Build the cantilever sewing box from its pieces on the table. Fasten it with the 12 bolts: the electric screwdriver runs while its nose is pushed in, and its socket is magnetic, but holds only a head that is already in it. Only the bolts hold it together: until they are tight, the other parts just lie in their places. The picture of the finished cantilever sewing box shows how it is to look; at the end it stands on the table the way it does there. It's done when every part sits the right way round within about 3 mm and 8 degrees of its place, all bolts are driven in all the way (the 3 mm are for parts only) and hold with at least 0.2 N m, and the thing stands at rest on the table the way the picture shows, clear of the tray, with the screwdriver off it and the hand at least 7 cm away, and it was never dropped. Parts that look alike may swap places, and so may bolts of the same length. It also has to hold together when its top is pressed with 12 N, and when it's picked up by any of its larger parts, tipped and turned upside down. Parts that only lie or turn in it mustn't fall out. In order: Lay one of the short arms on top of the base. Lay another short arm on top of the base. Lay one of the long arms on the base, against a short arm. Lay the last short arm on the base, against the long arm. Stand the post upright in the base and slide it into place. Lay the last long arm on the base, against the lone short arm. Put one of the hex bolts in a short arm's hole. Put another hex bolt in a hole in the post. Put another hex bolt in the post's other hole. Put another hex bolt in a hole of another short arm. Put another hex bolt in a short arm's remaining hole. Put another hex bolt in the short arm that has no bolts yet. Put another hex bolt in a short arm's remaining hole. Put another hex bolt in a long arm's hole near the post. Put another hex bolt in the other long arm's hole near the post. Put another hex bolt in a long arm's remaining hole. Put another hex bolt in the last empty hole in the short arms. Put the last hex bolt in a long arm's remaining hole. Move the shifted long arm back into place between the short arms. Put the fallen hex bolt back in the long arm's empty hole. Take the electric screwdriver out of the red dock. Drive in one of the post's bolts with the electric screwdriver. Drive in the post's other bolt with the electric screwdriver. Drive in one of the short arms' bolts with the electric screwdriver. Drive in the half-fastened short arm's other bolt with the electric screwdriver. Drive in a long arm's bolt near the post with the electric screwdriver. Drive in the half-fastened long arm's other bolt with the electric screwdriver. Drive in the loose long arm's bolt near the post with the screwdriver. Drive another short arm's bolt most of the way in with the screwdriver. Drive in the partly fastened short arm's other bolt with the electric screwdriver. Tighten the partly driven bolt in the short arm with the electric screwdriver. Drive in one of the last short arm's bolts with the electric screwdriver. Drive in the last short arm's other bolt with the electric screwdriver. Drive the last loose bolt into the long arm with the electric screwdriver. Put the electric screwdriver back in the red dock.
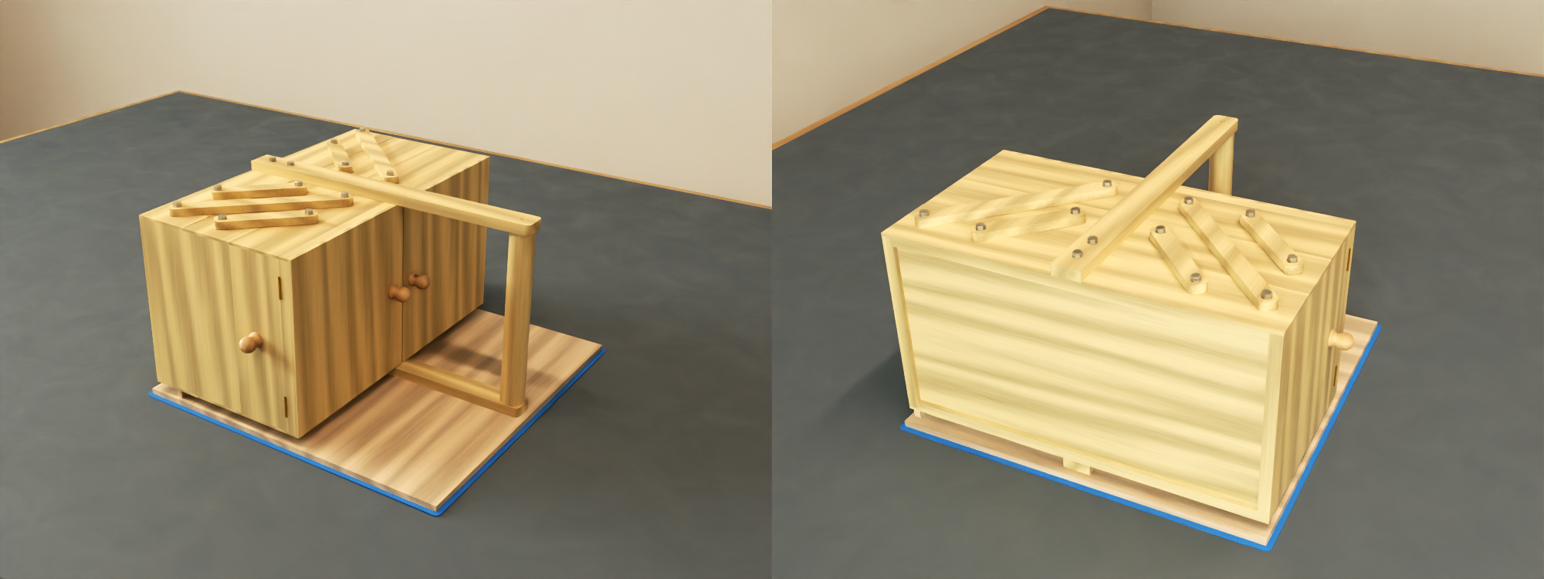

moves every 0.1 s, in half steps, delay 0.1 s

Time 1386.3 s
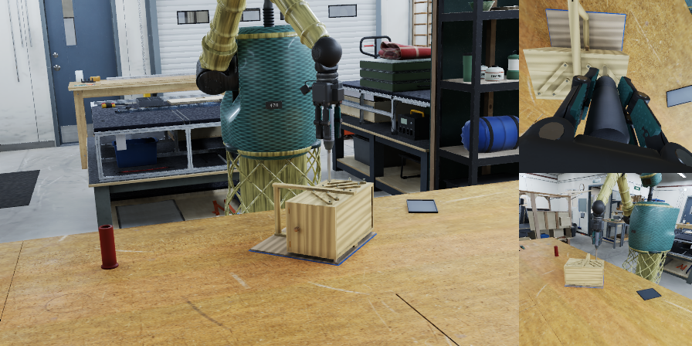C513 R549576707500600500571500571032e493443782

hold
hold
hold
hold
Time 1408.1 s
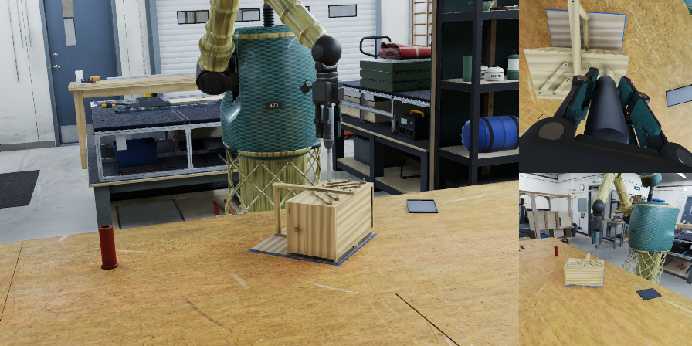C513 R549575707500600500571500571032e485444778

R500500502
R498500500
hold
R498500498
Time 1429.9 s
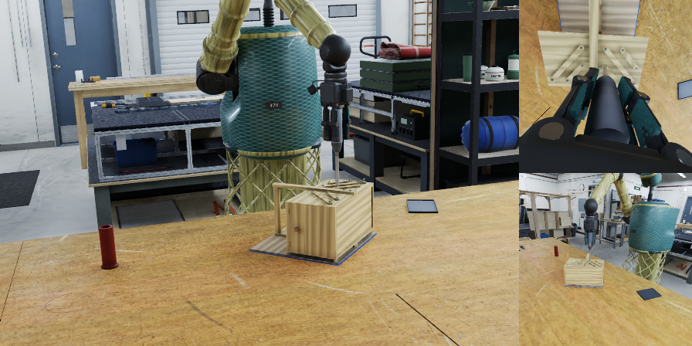C513 R553575692500600500571500571032e496451774

hold
hold
R500506500
R500508500
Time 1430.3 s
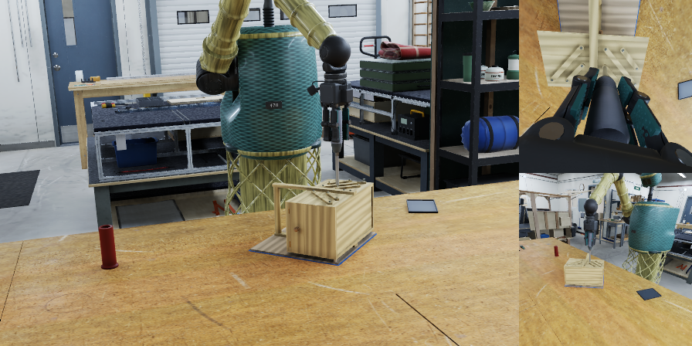C513 R553575692500600500571500571032e496451774

hold
R500508500
hold
hold
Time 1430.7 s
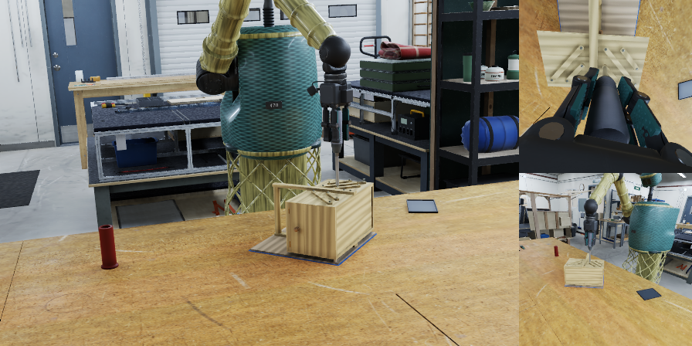C513 R553575692500600500571500571032e496451774

R500508500
hold
R500508500
R500508500
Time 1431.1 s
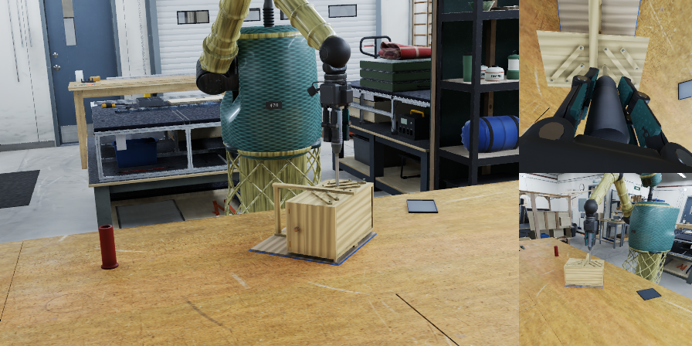C513 R553575692500600500571500571032e496451774

hold
R500510500
hold
hold
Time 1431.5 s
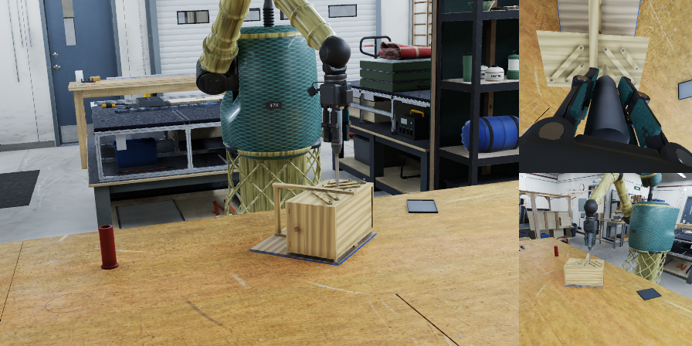C513 R553576692500600500571500571032e496451774

hold
hold
hold
R500508500
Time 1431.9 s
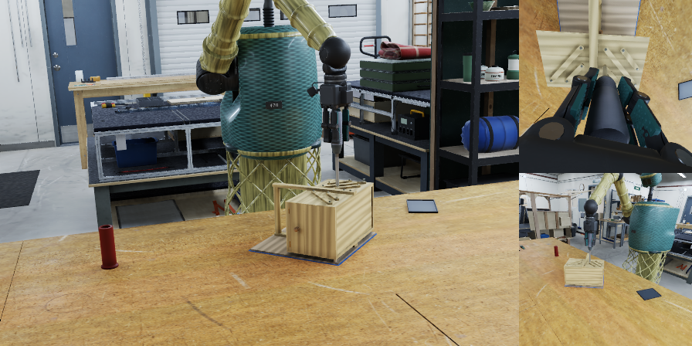C513 R553576692500600500571500571032e496451774

R500510500
hold
hold
hold
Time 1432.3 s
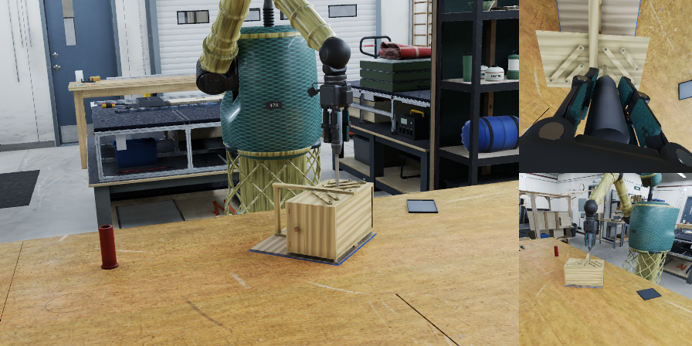C513 R553576692500600500571500571032e496452774

hold
hold
hold
R500510500
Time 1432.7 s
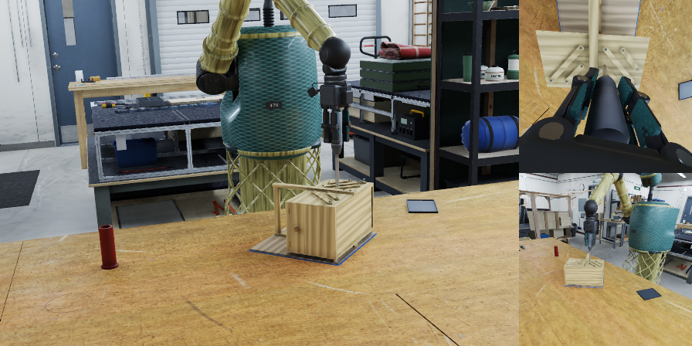C513 R553576692500600500571500571032e496452774

hold
hold
hold
hold
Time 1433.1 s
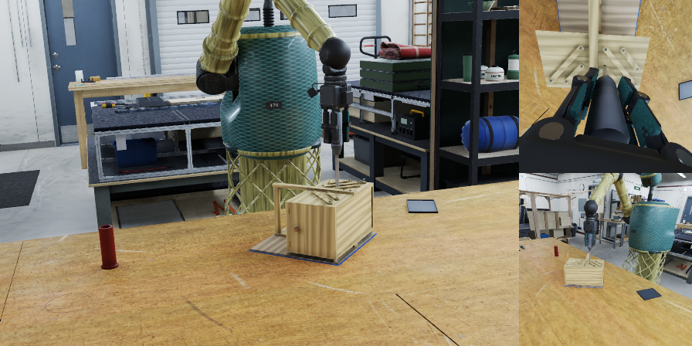C513 R553576692500600500571500571032e496452773

hold
hold
R500510500
hold
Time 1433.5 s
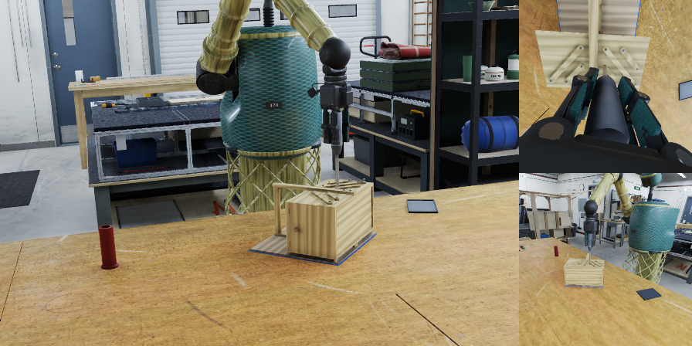C513 R553576692500600500571500571032e496452773

hold
hold
hold
hold
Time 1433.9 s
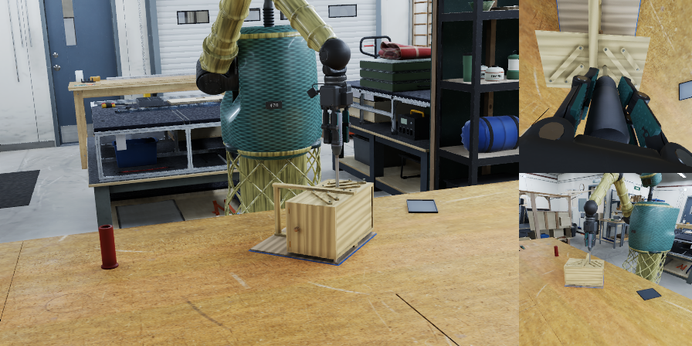C513 R553577692500600500571500571032e496452773

hold
hold
hold
hold
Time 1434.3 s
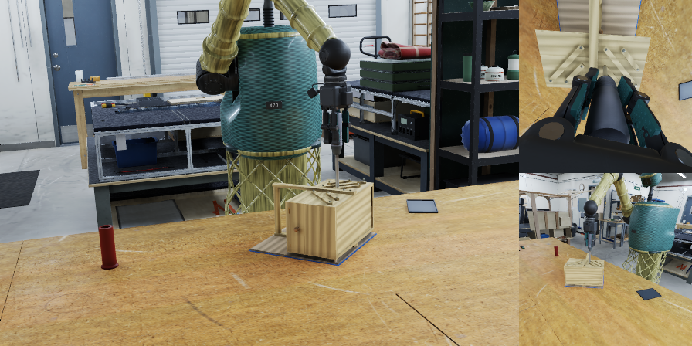C513 R553577692500600500570500571031e496452773

hold
hold
hold
hold
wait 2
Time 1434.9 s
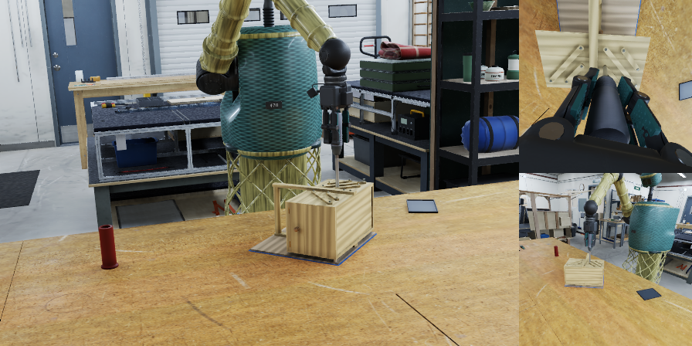C513 R553577692500600500571500571031e496452773

hold
R502510502
hold
R500508500
R500508500
hold
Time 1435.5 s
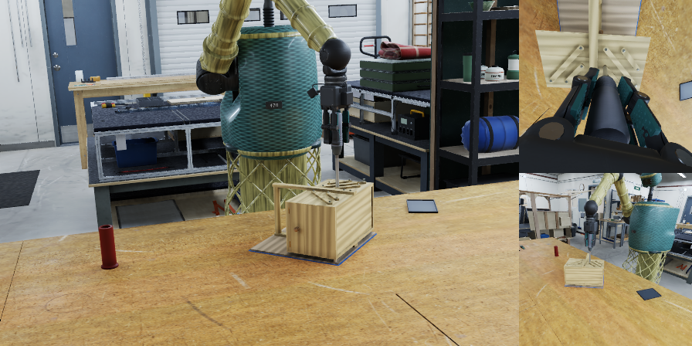C513 R553577692500600500571500571031e497452774

hold
hold
hold
hold
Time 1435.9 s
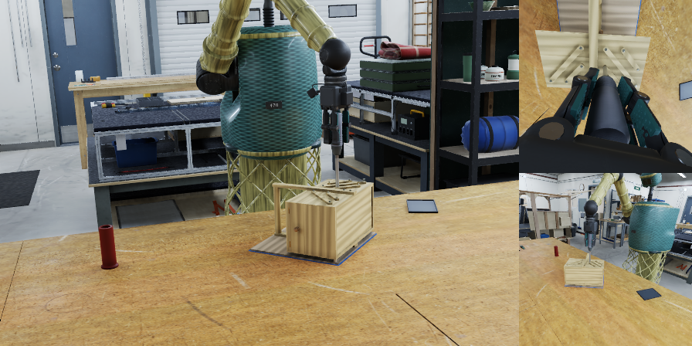C513 R553577692500600500571500571031e497452773

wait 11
R500506502
R500500502e487502492
R500492500e479500491
R502486498e479500491
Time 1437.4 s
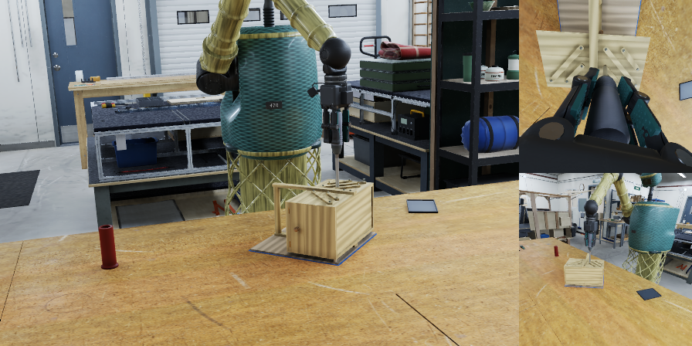C513 R553576692500600500571501571031e496452773

R510482499
R522480501
R540486503e513508496
R552496503e508520483
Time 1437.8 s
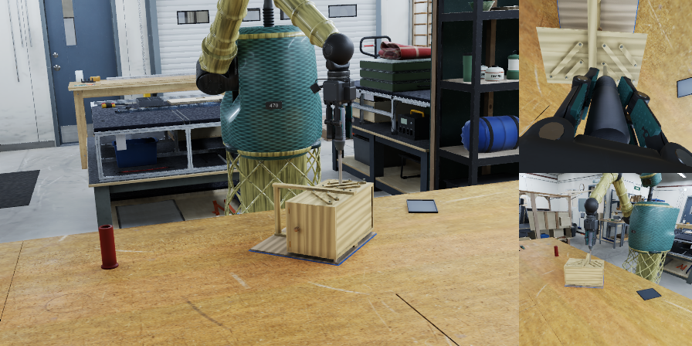C513 R557573692500600500571500571031e494452773

R556502501
R554502503e514524484
R545498508e504520482
R527498506
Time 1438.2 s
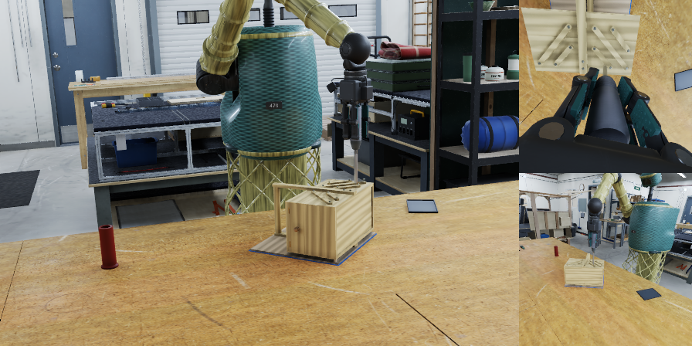C513 R568574692499600500571500571031e497456770

R510498503e497506494
hold
hold
R502498500
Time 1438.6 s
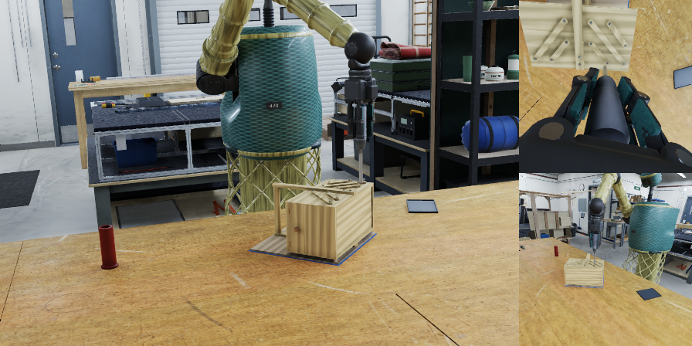C513 R570573692500600500571500571031e497458768

hold
hold
hold
hold
hold
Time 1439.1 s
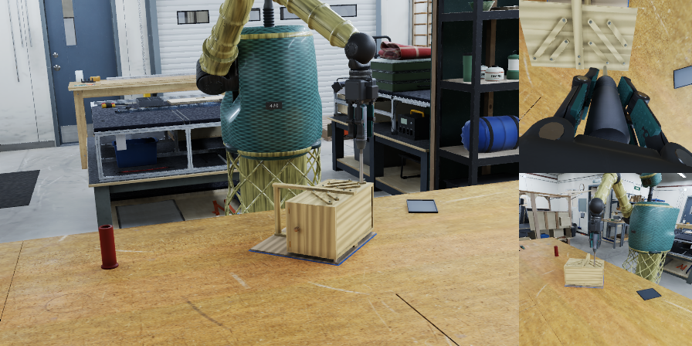C513 R571573692500600500571500571031e497458768

hold
hold
hold
hold
hold
R500498502
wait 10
R500496502
R497494506
R494494511
R492494515
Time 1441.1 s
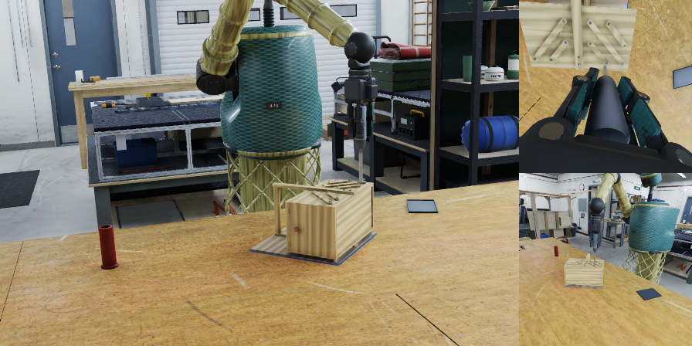C513 R570573693500600500571500571031e497457768

R492496515
R495498509
R499502504
hold
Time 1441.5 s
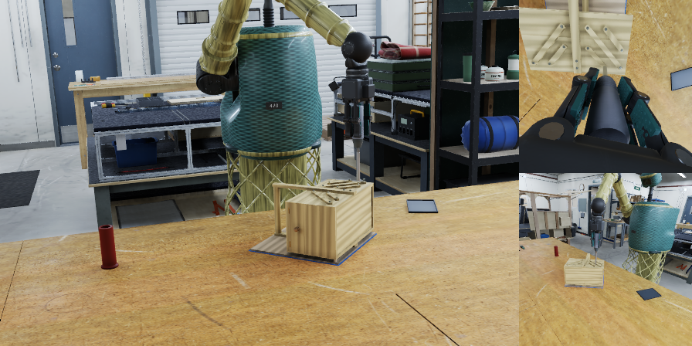C513 R569573696500600500571500571031e496455770

R500498500
hold
hold
hold
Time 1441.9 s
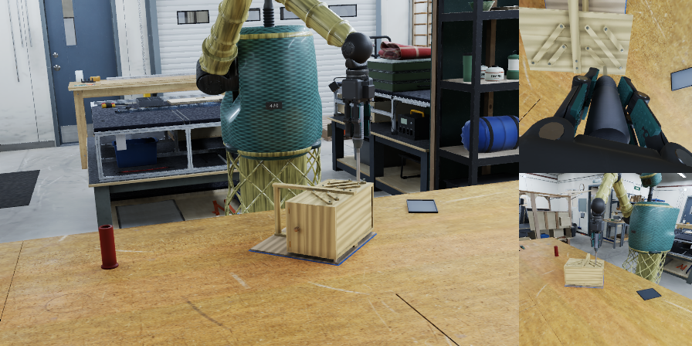C513 R569573696500600500571500571031e496455770

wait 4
R500500500
hold
R500502500
hold
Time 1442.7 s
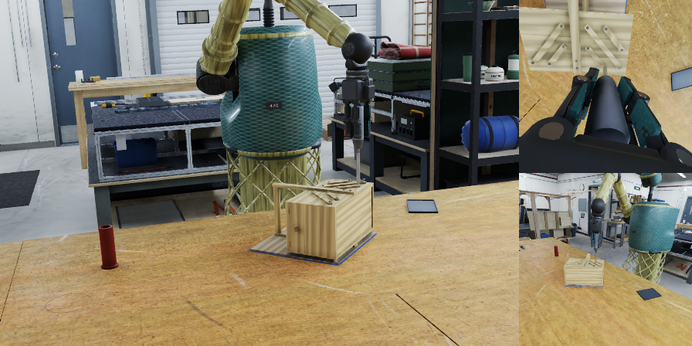C513 R569574696500600500571500571031e496456770

R502502500
hold
R500502502
R498500502
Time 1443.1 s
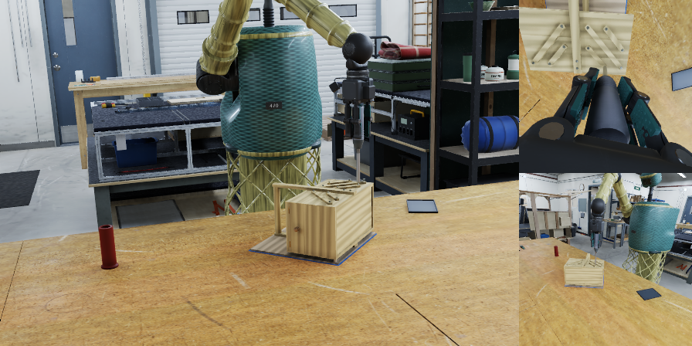C513 R569574695499600500571500571031e496456770

R498500500
hold
hold
hold
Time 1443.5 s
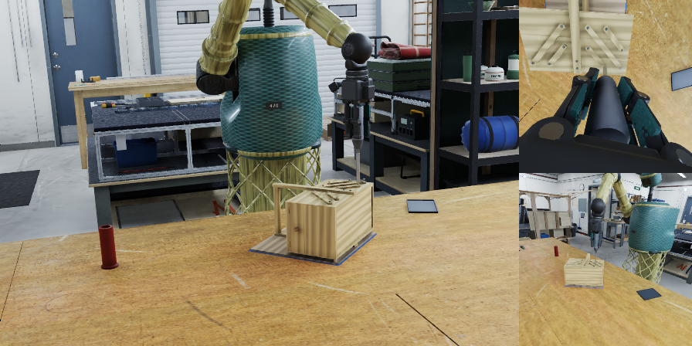C513 R569574695500600500571500571031e496456769

hold
hold
R500500502
R498500502
hold
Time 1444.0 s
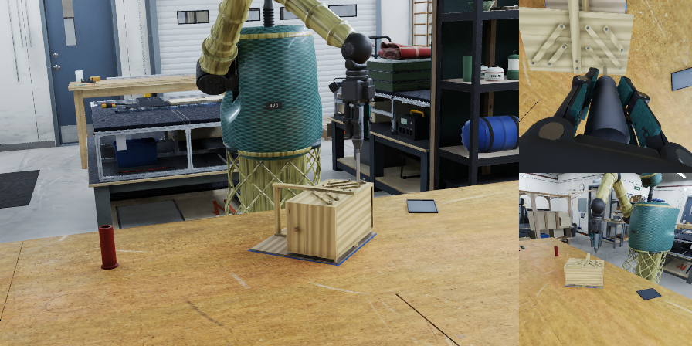C513 R569574696500600500571500571031e496456770

R498500500
R498500498
R501500496
hold
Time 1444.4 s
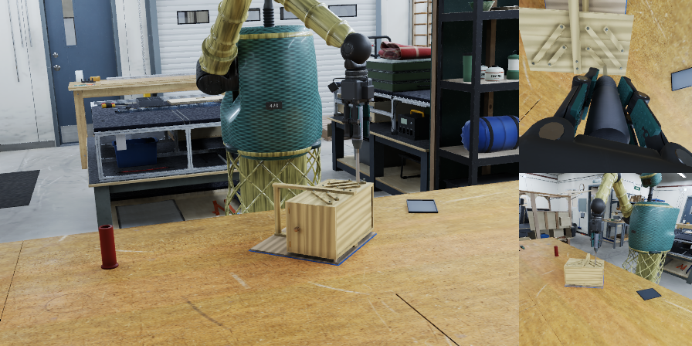C513 R569574696500600500571500571031e495456769

R502500498
R504500501
R504500503
R501500504
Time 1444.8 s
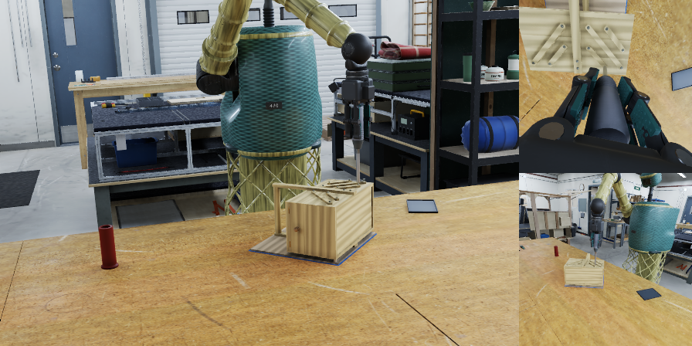C513 R569574695500600501571500571031e496456769

R499500504
hold
R498500500
hold
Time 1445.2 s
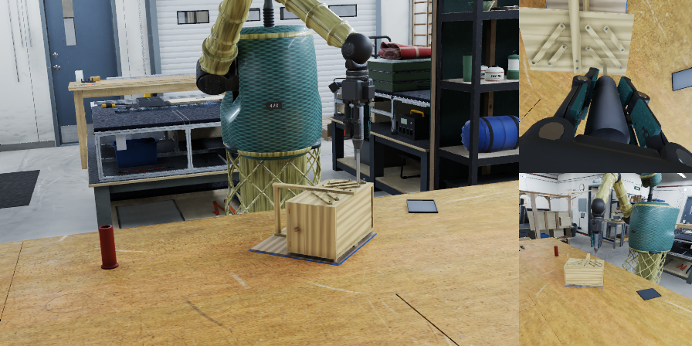C513 R569574696500600500571500571031e496456770

hold
hold
hold
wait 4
Re528492518
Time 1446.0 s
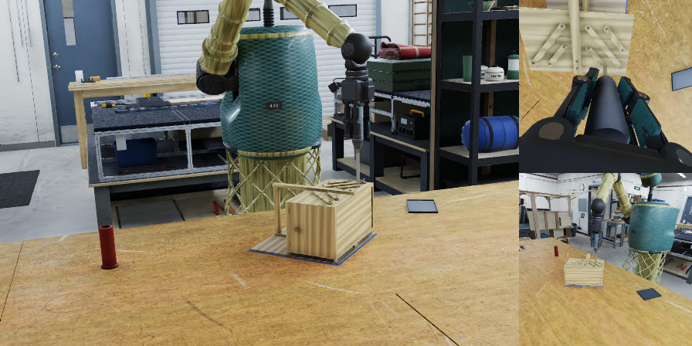C513 R569574695500600500571500571031e496456770

hold
hold
hold
hold
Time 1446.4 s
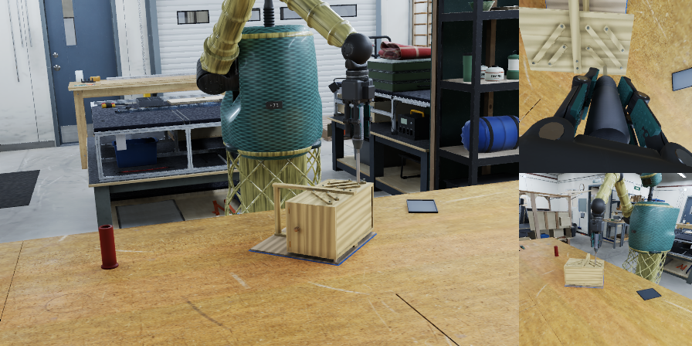C513 R569574696500600500571501571031e499454772

R498500500
R498500500
hold
R498502498
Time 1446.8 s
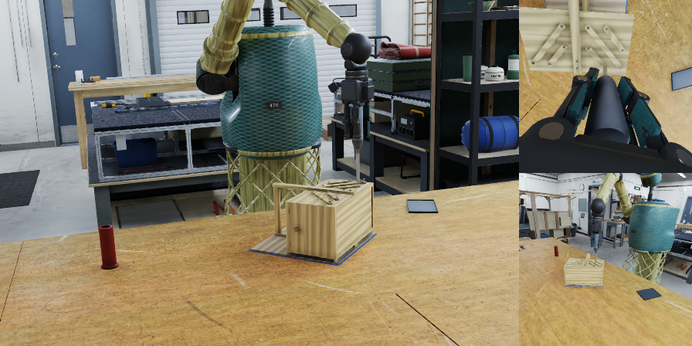C513 R569574695500600500571500571031e499454772

R501500496
R502500498
R504500501
R504502503
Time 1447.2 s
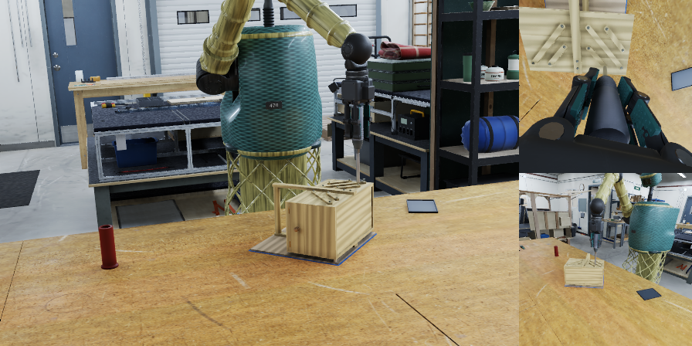C513 R569574695500600501571500571031e499455771

R504500503
R501500504
hold
R499502504
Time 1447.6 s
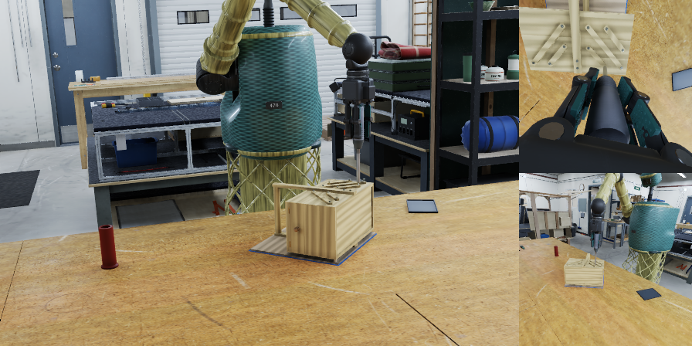C513 R569574695499600500571501571031e500455772

R497500504
hold
R496500501
R496500499
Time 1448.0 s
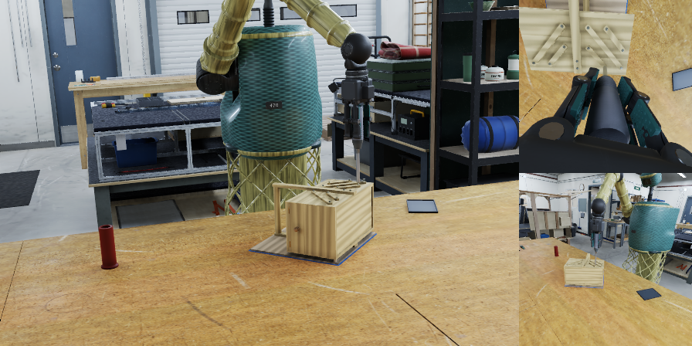C513 R569574696500600499571501571031e499454773

hold
R498500498
hold
R501500496
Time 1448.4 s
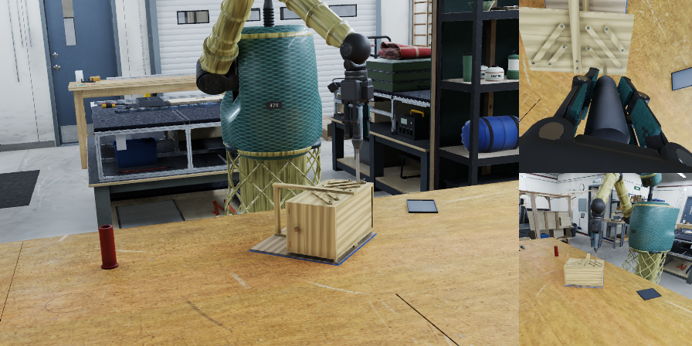C513 R569574695501600500571500571031e498454772

R502500498
hold
R502500502
R502500502
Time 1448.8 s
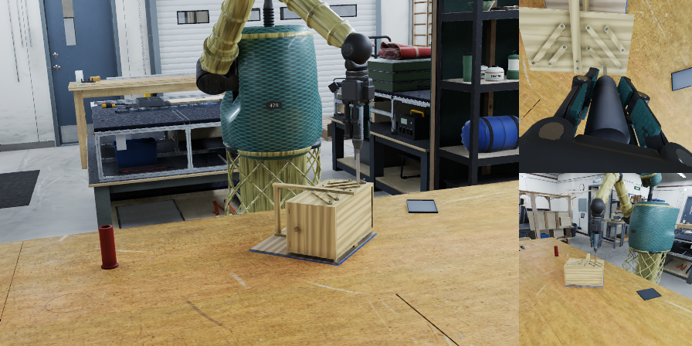C513 R569574695500600500571500571031e499455772

hold
hold
hold
R500498502
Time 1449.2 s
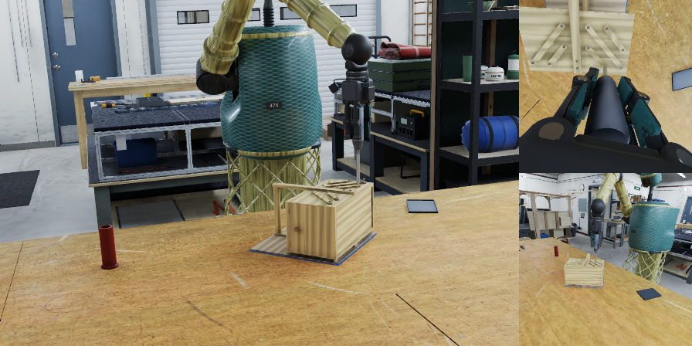C513 R569574695500600500571500571031e499455772

R498500502
hold
hold
hold
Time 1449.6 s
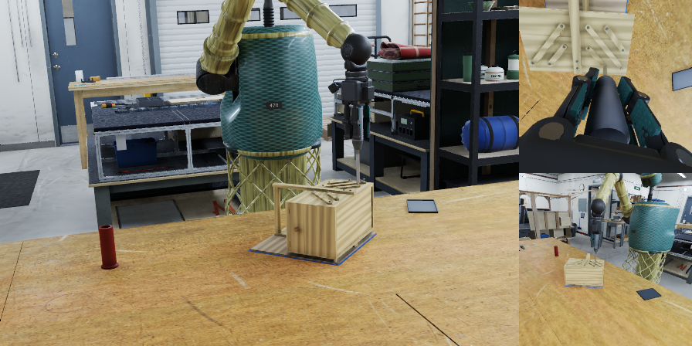C513 R569574695500600500571500571031e499455772

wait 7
R500502500
R500506500
hold
R500506502
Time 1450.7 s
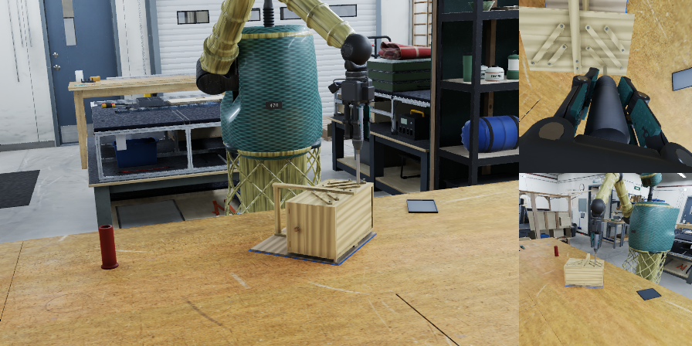C513 R569575695500600500571500571031e499455772

R500508502
hold
hold
R500508500
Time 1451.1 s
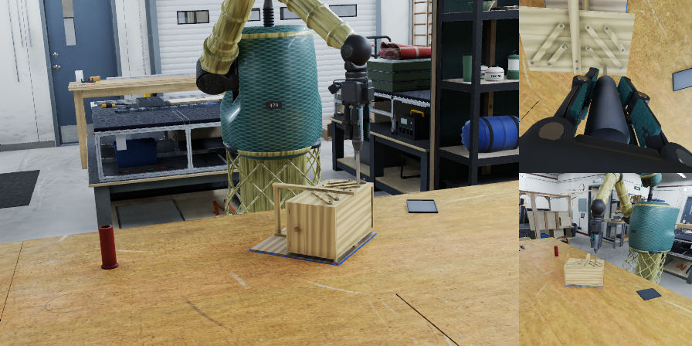C513 R569575695500600500571500571031e499455772

hold
hold
R500508500
hold
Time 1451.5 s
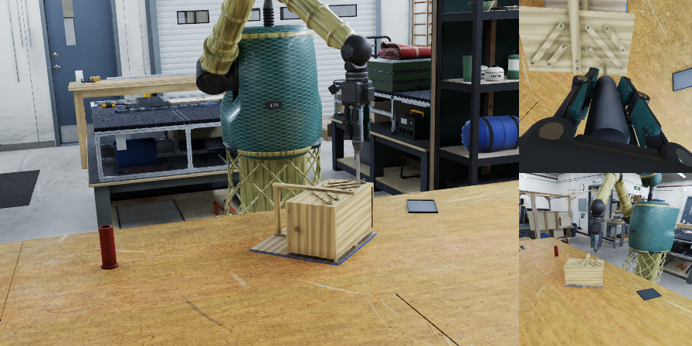C513 R569575695500600500571500571031e499455771

hold
R500508502
R500510502
hold
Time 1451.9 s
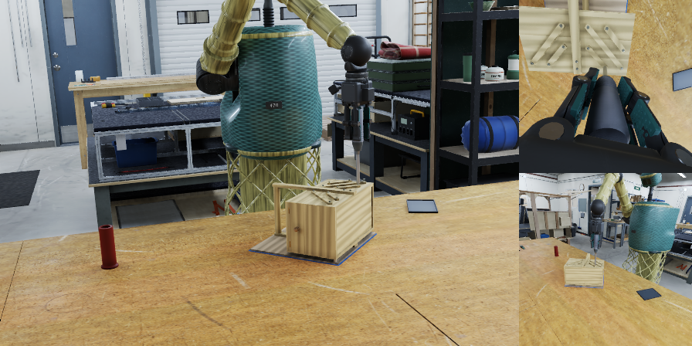C513 R569575695500600500571500571031e499455771

hold
hold
hold
hold
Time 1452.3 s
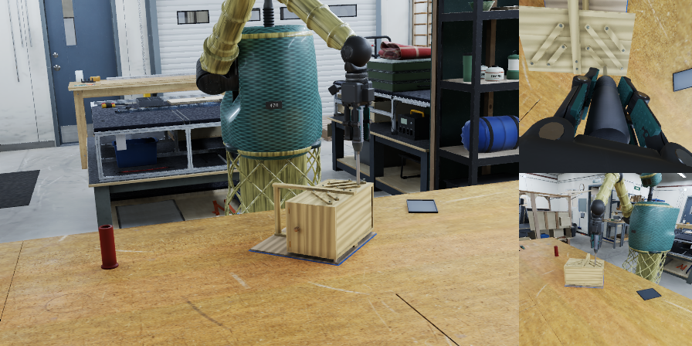C513 R569576695500600500571500571031e499455771

R500508500
hold
R500510500
hold
